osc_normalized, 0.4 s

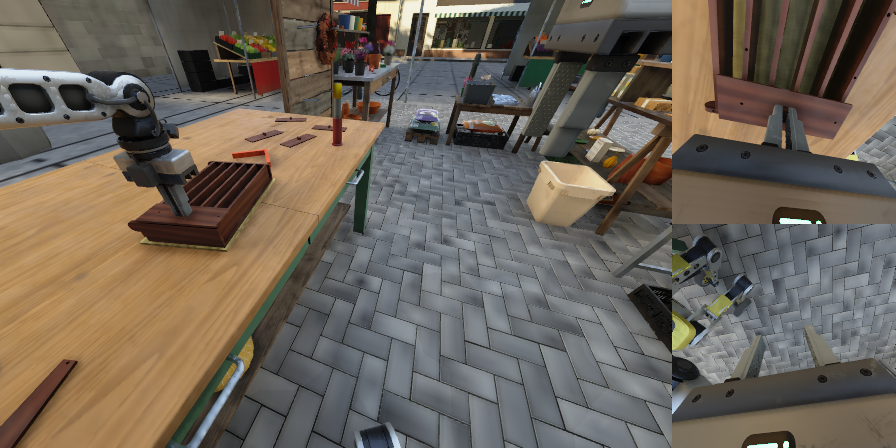R 331 -298 1032, 0 0 -100, 87 -50 0, 56. L 559 225 840, 0 0 -100, -30 -95 0, 7. Base. Head -11 39. Camera 124 -17 1113, 76 -15 -63, -19 -98 0

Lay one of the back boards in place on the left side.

[0.000, 0.000, 0.000, 0.000, 0.000, 0.000, -0.02, -0.004, 0.000, -0.027, 0.000, 0.000, 0.000, 1.00, 0.000, 0.000, 0.000, 0.000, 0.000]
